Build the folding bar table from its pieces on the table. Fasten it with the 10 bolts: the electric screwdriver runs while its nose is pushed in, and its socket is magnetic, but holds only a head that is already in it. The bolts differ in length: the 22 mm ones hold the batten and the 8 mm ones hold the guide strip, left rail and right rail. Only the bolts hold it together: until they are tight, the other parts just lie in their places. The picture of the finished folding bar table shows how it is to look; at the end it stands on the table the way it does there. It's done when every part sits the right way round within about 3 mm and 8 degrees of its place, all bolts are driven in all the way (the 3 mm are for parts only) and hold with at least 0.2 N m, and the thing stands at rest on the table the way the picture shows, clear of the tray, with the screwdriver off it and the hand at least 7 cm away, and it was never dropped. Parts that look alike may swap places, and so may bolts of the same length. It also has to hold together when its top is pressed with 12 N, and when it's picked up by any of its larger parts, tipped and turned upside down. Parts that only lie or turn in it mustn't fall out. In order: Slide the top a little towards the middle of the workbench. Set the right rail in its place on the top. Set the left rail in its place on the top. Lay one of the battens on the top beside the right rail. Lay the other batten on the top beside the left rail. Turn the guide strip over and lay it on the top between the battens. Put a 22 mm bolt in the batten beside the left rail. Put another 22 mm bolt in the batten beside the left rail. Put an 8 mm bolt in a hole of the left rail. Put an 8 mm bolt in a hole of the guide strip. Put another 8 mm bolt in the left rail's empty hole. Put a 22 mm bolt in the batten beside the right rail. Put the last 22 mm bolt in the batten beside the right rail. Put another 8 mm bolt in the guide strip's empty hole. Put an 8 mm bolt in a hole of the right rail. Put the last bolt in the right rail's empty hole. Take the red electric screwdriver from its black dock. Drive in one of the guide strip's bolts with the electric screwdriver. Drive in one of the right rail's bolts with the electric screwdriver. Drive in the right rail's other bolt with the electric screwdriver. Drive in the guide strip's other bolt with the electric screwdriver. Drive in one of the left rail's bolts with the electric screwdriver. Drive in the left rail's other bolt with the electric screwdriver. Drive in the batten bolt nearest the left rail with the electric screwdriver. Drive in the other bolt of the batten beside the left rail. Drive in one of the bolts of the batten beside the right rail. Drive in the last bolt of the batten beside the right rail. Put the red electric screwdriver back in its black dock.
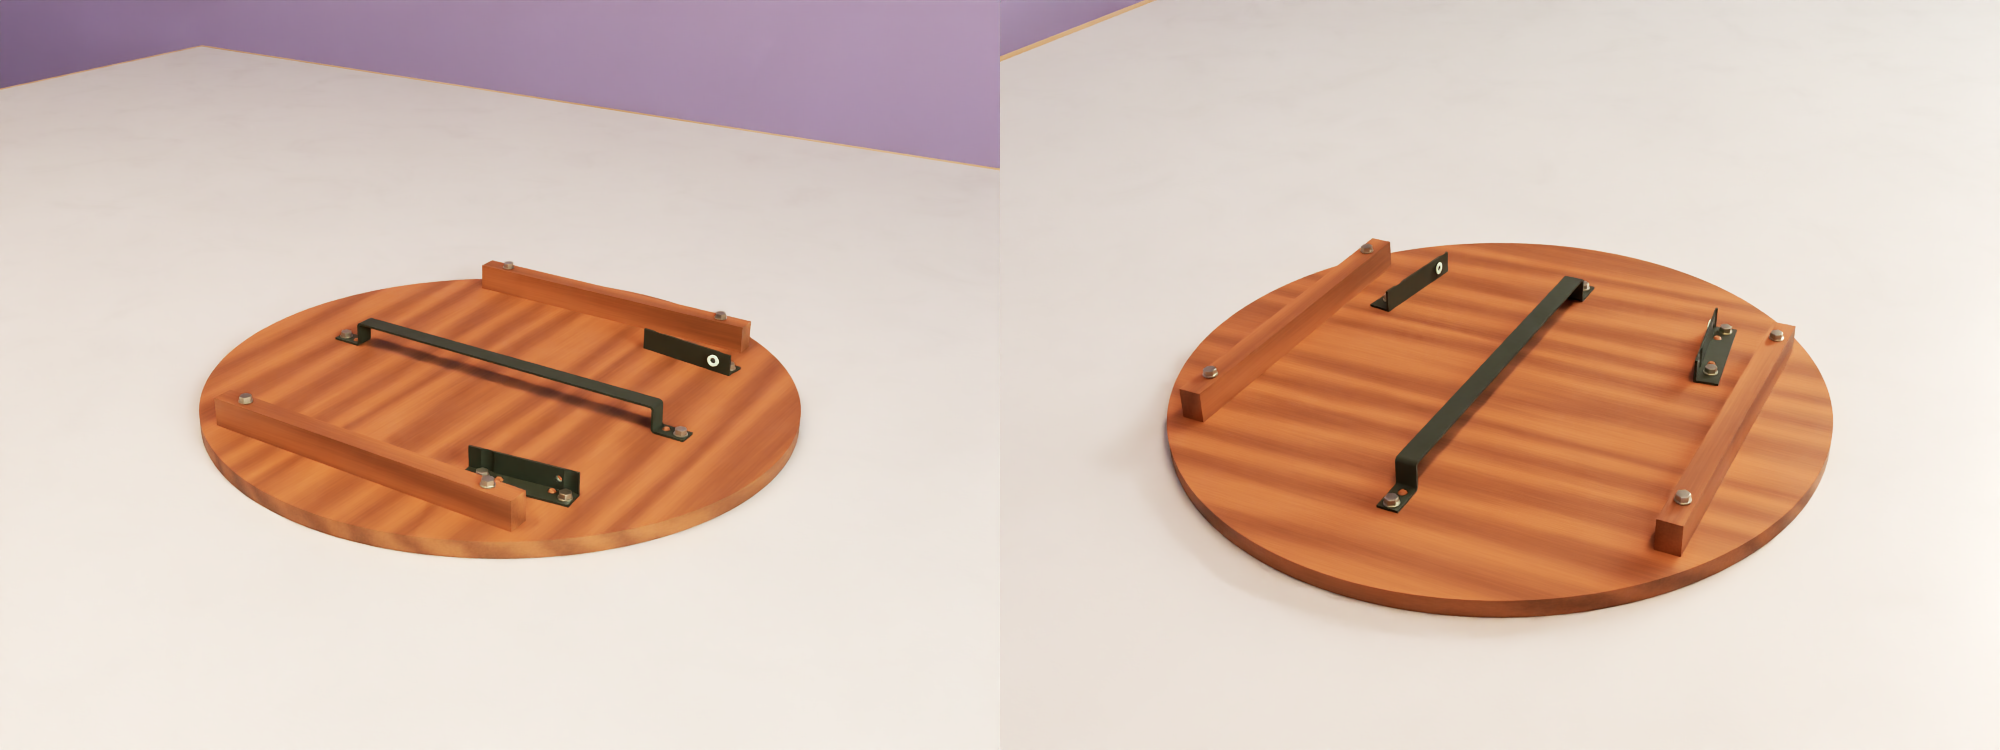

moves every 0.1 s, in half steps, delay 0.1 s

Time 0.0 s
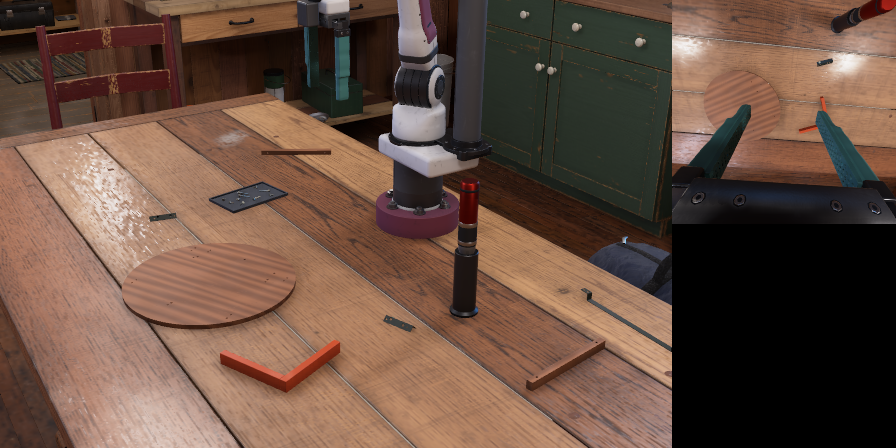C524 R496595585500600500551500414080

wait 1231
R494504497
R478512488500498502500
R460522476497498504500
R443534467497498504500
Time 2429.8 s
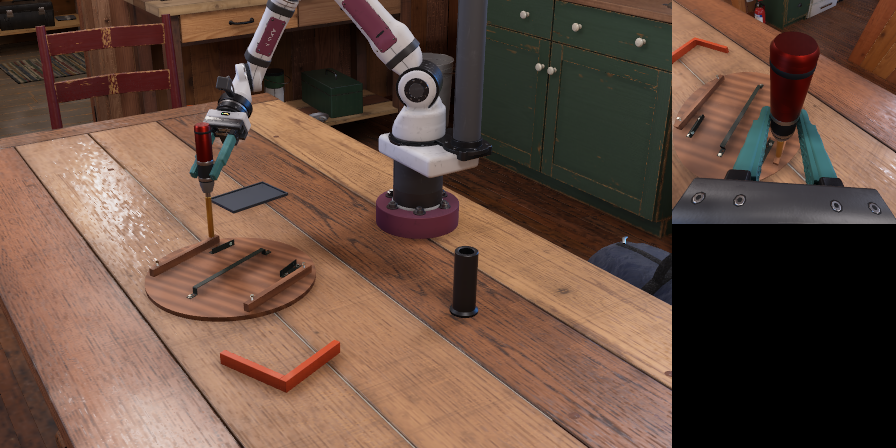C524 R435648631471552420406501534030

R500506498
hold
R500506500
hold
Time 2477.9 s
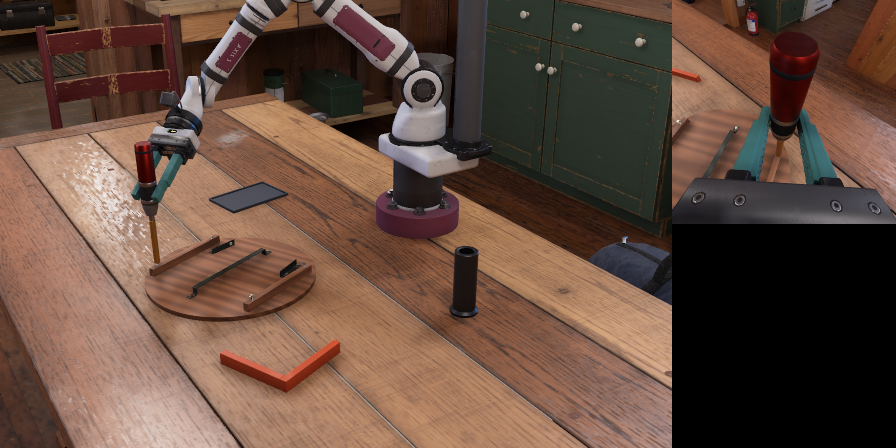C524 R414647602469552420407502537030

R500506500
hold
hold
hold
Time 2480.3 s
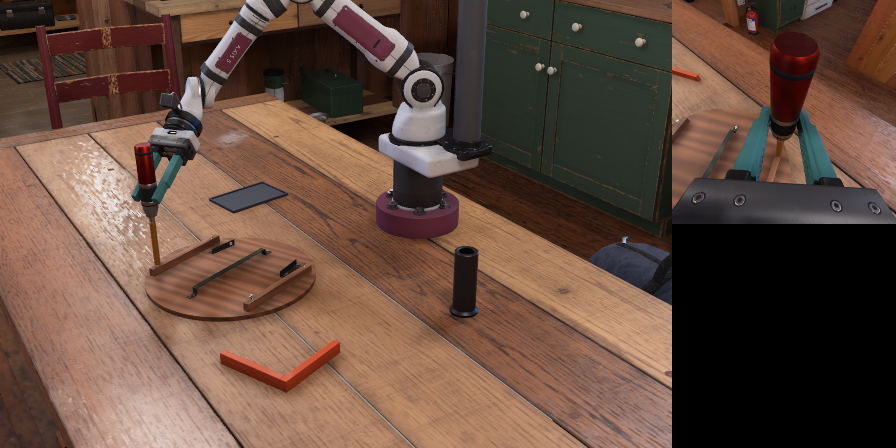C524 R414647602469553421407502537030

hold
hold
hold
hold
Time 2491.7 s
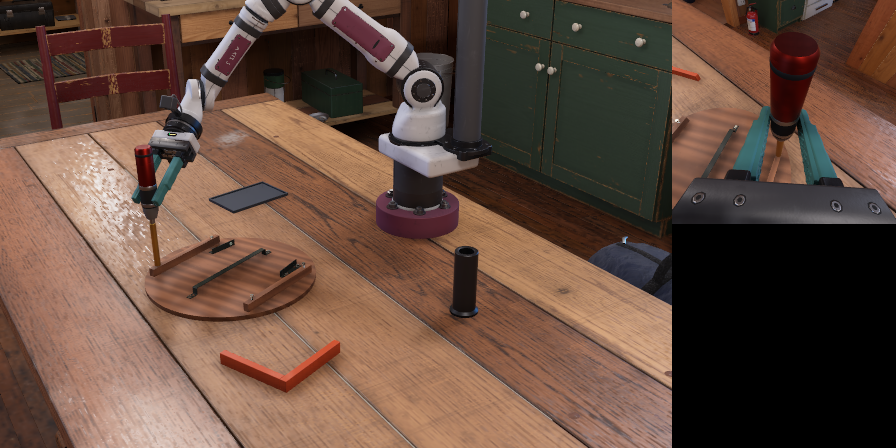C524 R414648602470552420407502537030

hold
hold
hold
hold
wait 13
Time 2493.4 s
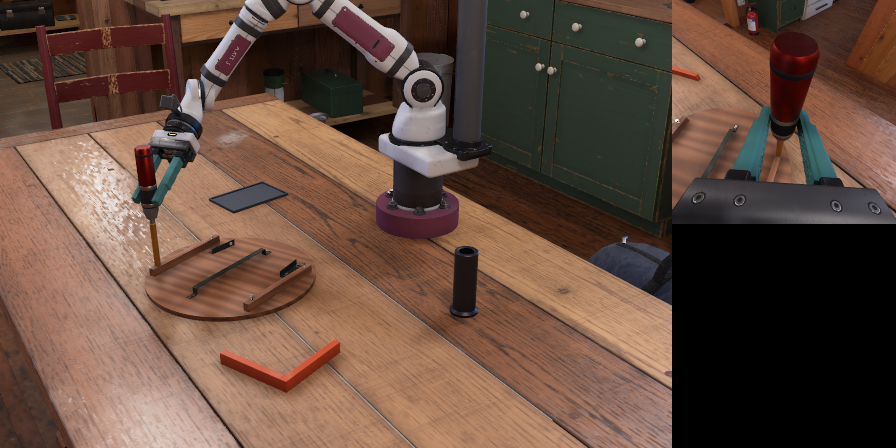C524 R414648602470552420407502537030

hold
hold
hold
hold
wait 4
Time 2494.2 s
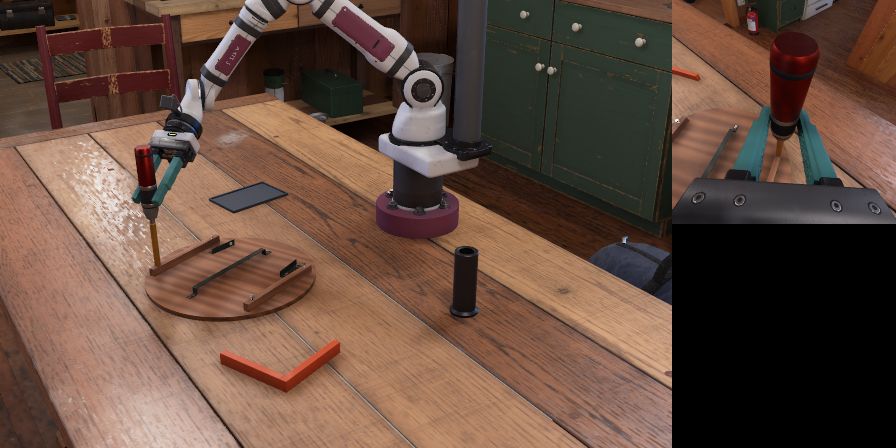C524 R414648602470552420407502537030

R500502502
R500496502
R500496498504500503500
R503500492509500506500
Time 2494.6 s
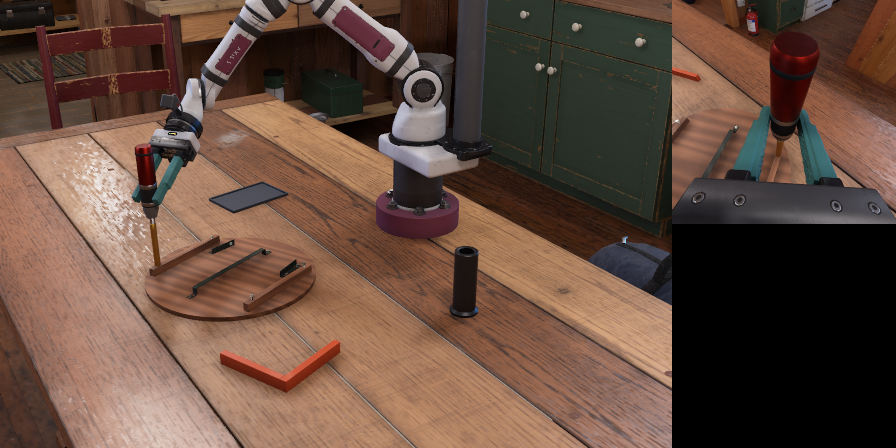C524 R414647602469552420407502537030

R508500487515500509500
R511502482518500511500
R514504478522500512500
R515504474524498514500
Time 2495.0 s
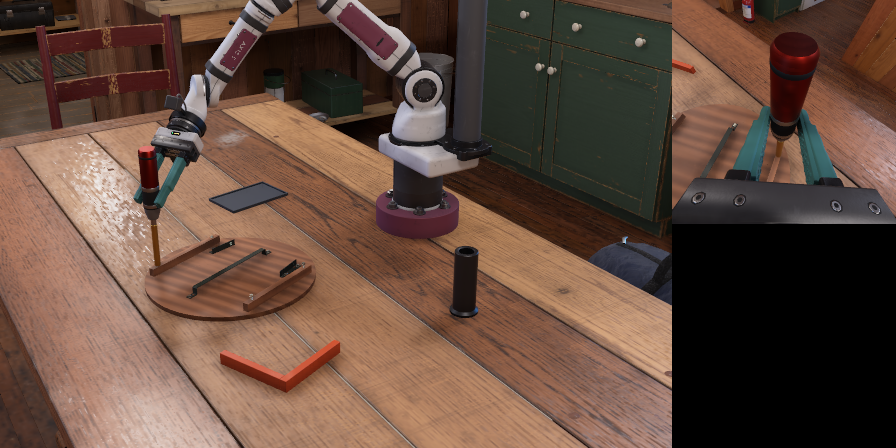C524 R416648599466558426407493537030

R515506472524498514500
R515508474522498514500
R514508476520498514500
R512506480516498511500
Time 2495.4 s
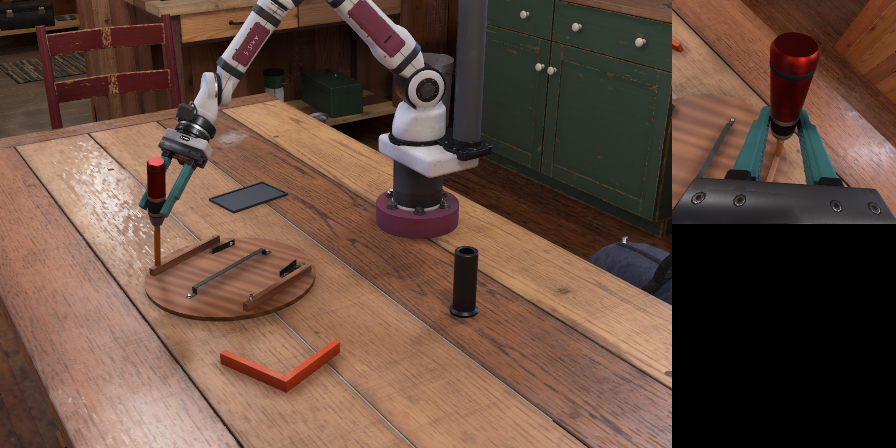C524 R419649593460567438409477534030

R509504483513500508500
R506500489507500505500
R505490493504498503500
R509474494500496498500
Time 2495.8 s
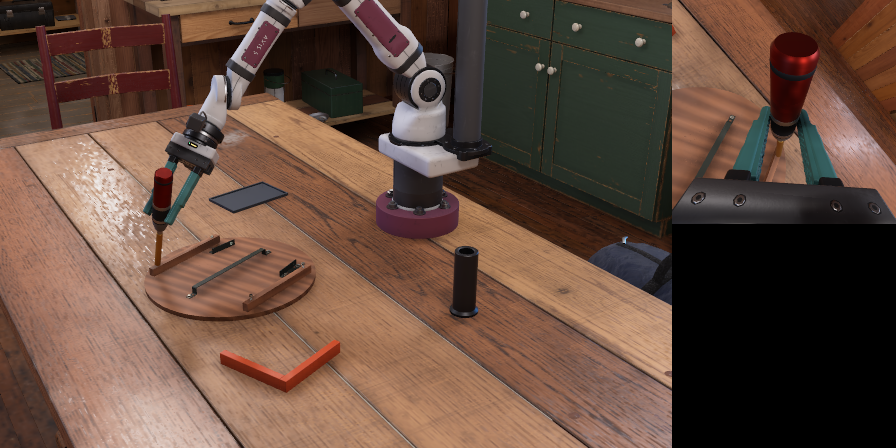C524 R421651590455570445411467531030

R522468490495488495500
R542478481492478490500
R555488475490472486500
R560492474490470486500
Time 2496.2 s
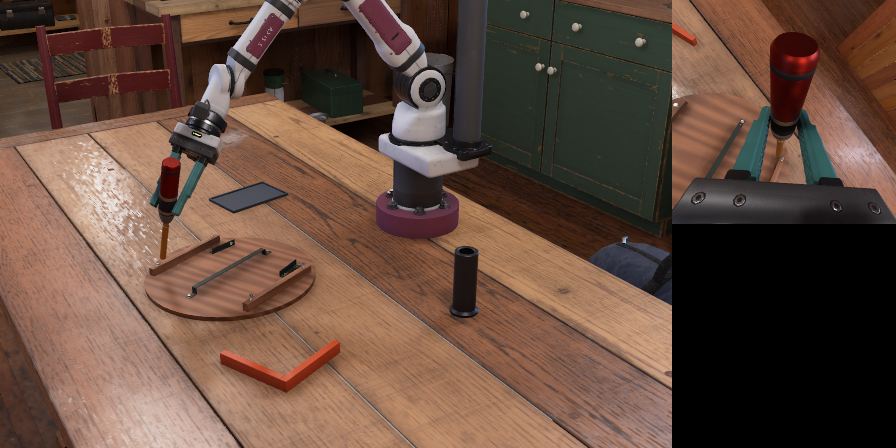C524 R427646587463570439407471523030

R558492472488470486500
R558492472488470486500
R556492472489468484500
R554494471489468484500
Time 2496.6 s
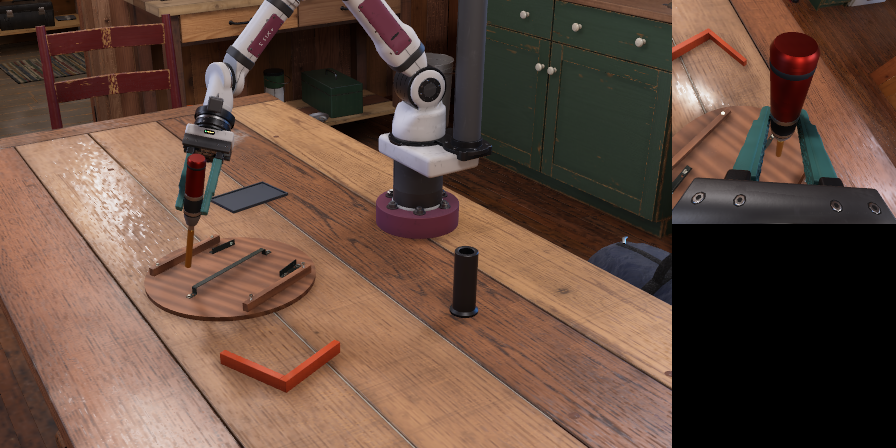C524 R439644581485568428402482504030

R554496471488470486500
R554496471488470486500
R552496471488468486500
R554496471488468486500
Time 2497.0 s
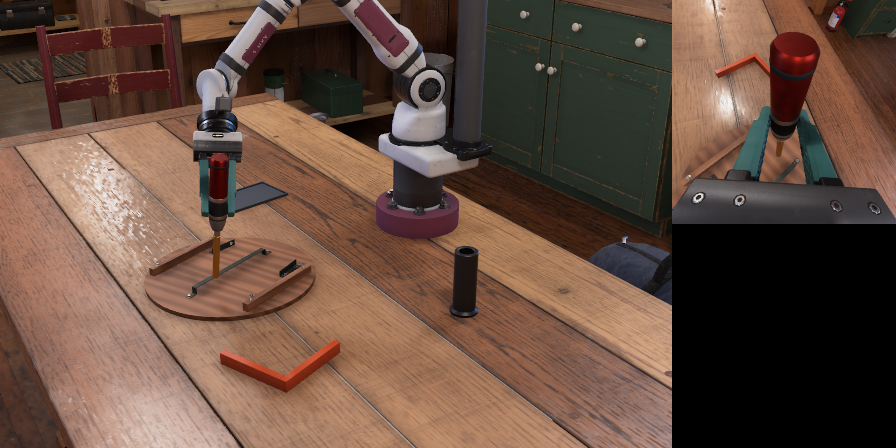C524 R451643574509563422402492482030

R550496472490472486500
R543498475490476486500
R529498485492482490500
R513498494
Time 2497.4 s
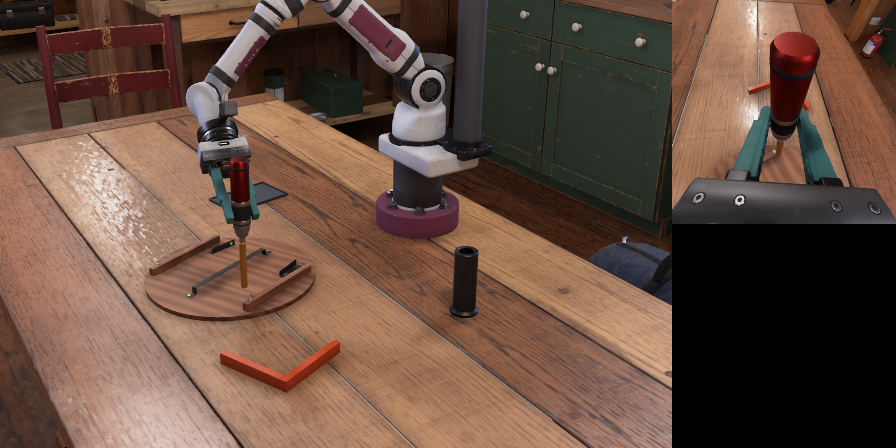C524 R462642568532555423408500462030

hold
hold
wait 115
R498502502500496500500
R495506505500492500500
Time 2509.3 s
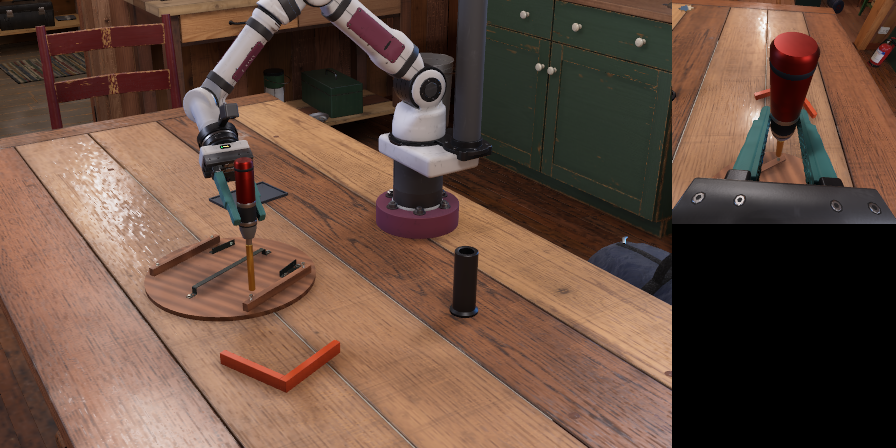C524 R464642568535553423409500458030

R494510509500492500500
R497510508
R497506504500498500500
hold
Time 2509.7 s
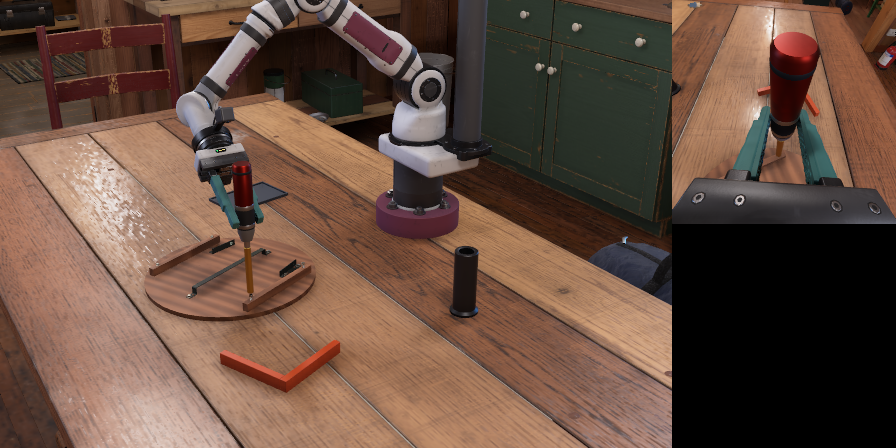C524 R463644569539553425411500454030

R500500500
hold
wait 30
R502498498
hold
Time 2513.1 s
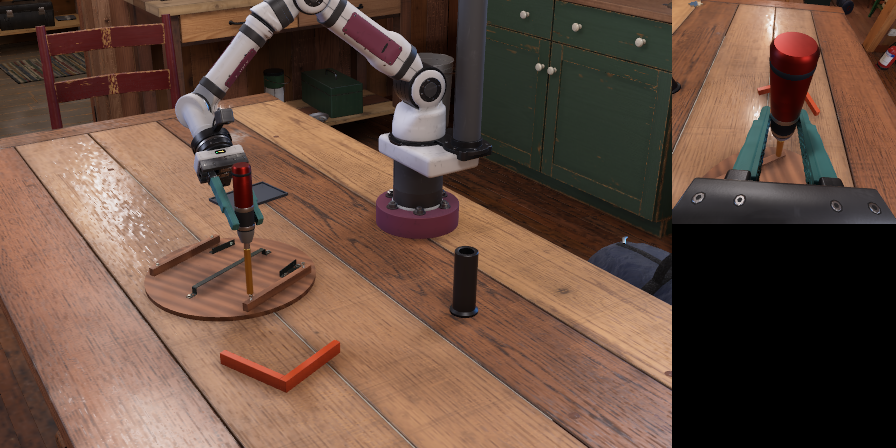C524 R463645569540553425411500454030

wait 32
R500500500
R500502500
R498504500
R500506500
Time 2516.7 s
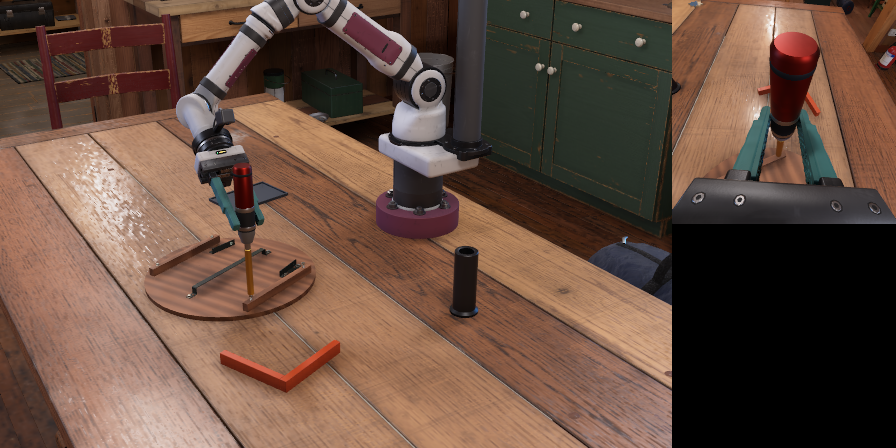C524 R463645569540553425411500453030

R500506500
R500506500
R500508500
R502510500
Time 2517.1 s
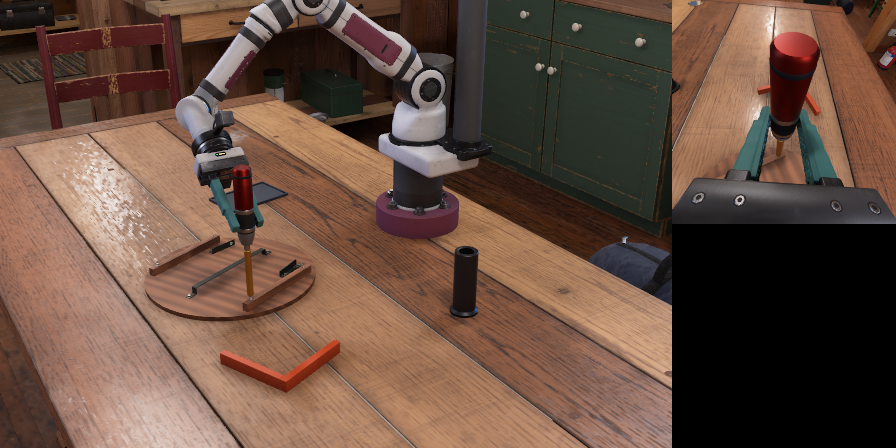C524 R463646569540553425411501453030

hold
R502508500
hold
hold
